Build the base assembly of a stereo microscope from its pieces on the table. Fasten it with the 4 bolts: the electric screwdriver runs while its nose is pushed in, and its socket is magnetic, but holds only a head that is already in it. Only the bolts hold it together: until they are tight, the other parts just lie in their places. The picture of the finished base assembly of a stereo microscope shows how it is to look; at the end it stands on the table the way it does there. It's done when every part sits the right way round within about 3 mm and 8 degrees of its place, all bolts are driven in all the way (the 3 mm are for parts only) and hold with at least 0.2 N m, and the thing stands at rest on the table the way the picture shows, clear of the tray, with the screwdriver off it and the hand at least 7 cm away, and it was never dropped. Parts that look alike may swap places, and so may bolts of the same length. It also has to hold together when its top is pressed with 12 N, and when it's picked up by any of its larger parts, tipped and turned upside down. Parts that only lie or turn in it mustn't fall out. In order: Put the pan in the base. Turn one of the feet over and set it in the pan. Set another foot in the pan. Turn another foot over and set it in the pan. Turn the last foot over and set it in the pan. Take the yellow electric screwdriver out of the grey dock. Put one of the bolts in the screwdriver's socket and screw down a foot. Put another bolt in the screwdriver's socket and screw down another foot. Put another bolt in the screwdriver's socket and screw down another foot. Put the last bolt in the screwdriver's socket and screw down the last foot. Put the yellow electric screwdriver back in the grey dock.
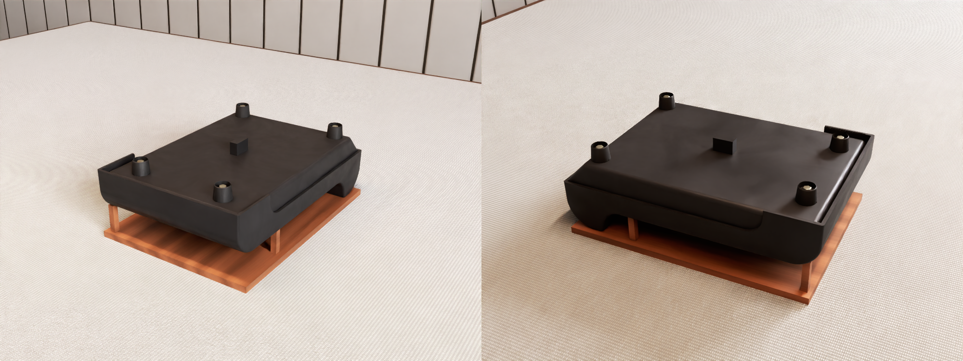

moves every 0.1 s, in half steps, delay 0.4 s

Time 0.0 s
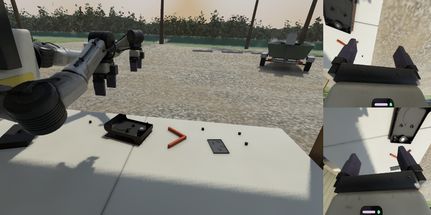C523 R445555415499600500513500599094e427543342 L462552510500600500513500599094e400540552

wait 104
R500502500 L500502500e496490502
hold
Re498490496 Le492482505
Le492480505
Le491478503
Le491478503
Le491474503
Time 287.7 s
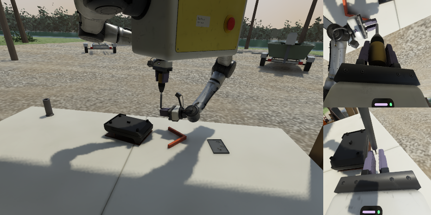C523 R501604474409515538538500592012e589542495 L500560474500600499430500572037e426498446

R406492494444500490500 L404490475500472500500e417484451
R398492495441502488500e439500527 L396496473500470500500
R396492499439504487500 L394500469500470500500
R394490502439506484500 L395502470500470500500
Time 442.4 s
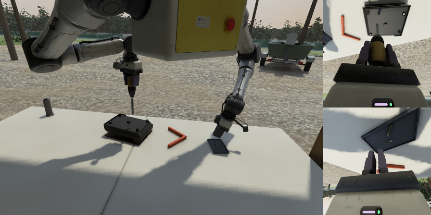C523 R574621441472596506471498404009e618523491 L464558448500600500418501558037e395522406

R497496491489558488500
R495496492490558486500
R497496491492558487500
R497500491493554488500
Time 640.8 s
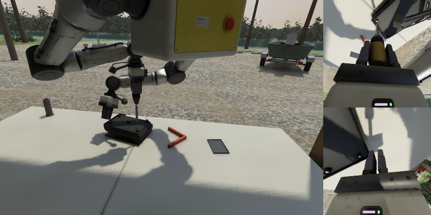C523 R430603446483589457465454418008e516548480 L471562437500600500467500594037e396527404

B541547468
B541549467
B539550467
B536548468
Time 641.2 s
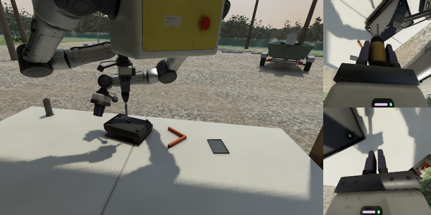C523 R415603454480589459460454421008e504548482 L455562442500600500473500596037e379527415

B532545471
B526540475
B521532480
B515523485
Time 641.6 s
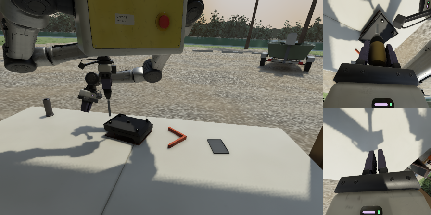C523 R393603466476589461452454425008e485548484 L432562450500600500483500599037e354527430

B508514491
hold
hold
hold
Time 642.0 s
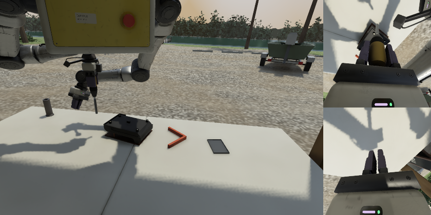C523 R377603475473589463447454429008e470548486 L414562455500600500491500600037e335527442

hold
hold
hold
hold
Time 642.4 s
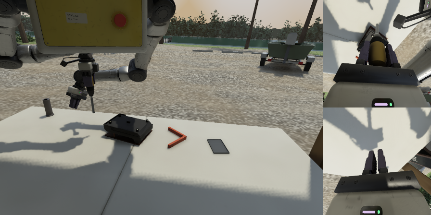C523 R375603476472589463445454430008e468548486 L412562457500600500493500600037e332527445

hold
hold
hold
hold
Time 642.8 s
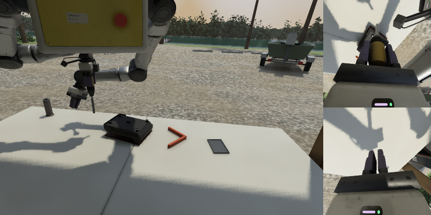C523 R375603476472589463445454430008e468548486 L412562457500600500493500600037e332527444

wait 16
R502496504 L496496502
R507490512 L486492507
R513480528 L470488516
R525470550 L447482530
R536466569 L429480540
R542468582 L416482545
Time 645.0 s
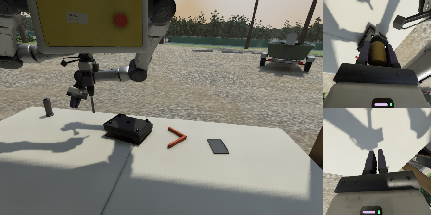C523 R375602477472589463445454430008e468548486 L411562457500600500493500600037e332527444

R544472586 L409486548
R545476582 L406488549
R538482570 L407490547
R526488548 L409490548
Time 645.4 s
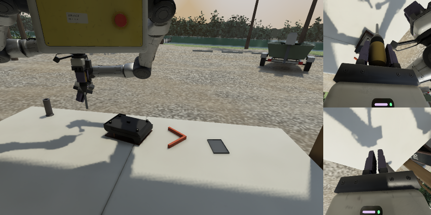C523 R381596489472589463445454430008e473545492 L399559464500600500493500600037e323521440

R513492528 L409490548
R507498512 L406492549
L406494549
L409494548
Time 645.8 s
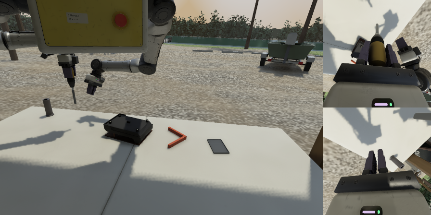C523 R390591506472589463446454430008e481541499 L378556474500600500493500600037e311512431

L408494550
L408494550
L406496549
L406498549
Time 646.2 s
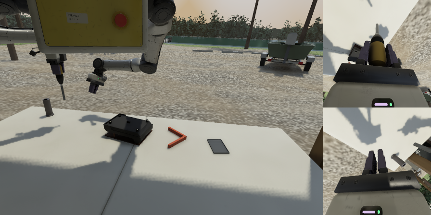C523 R392591508472589463445454430008e482540500 L358555485501600500493500600037e305505424

L411502549
L418510545
L431520536
L453532524e507504514
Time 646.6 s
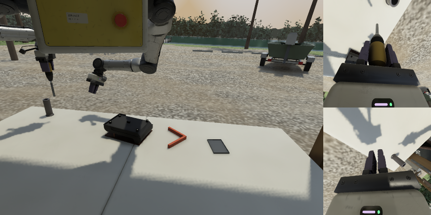C523 R392591508472589463445454430008e482540500 L337555496501600500493500600037e303502422

L476542515
L490552508
L499562502
L501568498
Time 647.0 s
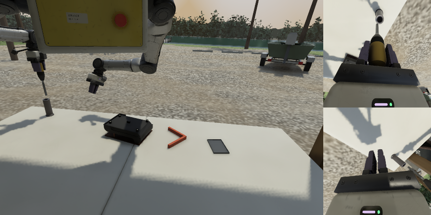C523 R391591508472589463445454430008e482540500 L320558505501600500492500600037e304501425

L500568500
L500566500
L500560500
L500550500
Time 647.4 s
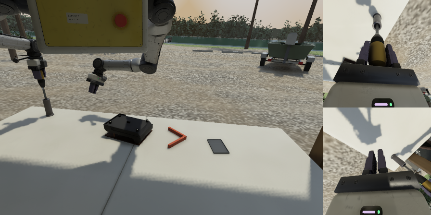C523 R392591508472589463445454430008e482540500 L318571506500600500493500600037e307506427

L500538500
L500524500
L499514502
L499506502
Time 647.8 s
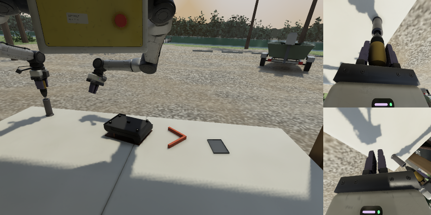C523 R392591508472589463445454430008e482540500 L318586506500600500492500600037e310513429

hold
hold
hold
hold
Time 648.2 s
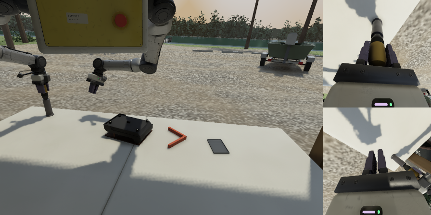C523 R392591508472589463445454430008e482540500 L318591506500600501493499600037e312516430

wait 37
R499500502500500500532 L498500499500500500523
hold
R498498499
hold
R500500500
L502502501
hold
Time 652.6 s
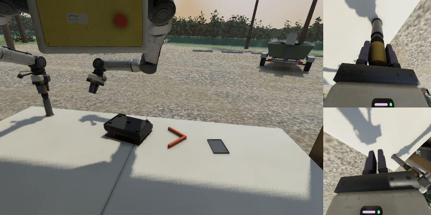C523 R392591508472589463445454430008e482540500 L318591506501600501492499600037e313516429

hold
L500496500
L500488500e494488501
L500474500
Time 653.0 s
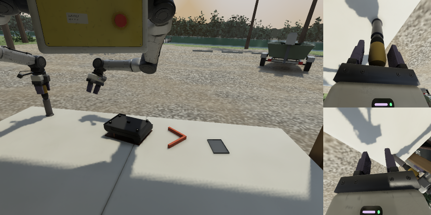C523 R391591508472589463445454430040e482540500 L318591506500600501492499600060e313516430

L498460499
L500448500
L500440500
L499438502
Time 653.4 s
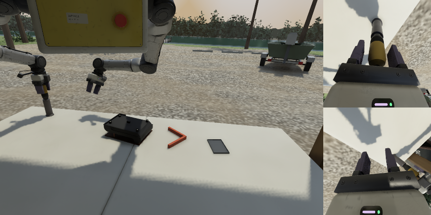C523 R392591508472589463445454430040e482540500 L318590506500600501492499600060e312515430

L500446500
L500456500
L502470501
L500484500
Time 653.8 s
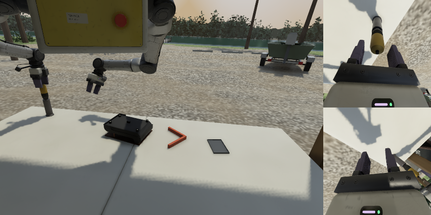C523 R391591508472589463445454430040e482540500 L318579506500600501492499600060e309510428

hold
L500500500
hold
hold
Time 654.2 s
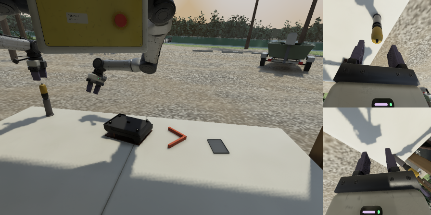C523 R391591508472589463445454430040e482540500 L318569506500600501492499600060e307506427

hold
hold
hold
hold
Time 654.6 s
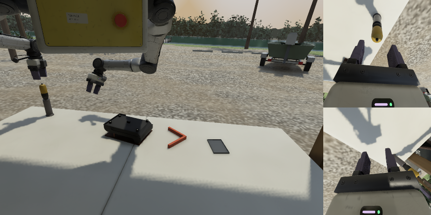C523 R391591508472589463445454430040e482540500 L318569506500600501492499600060e306506427

hold
hold
hold
hold
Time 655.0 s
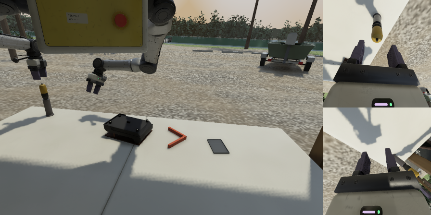C523 R391591508472589463445454430040e482540500 L318569506500600501492499600060e306506427

done
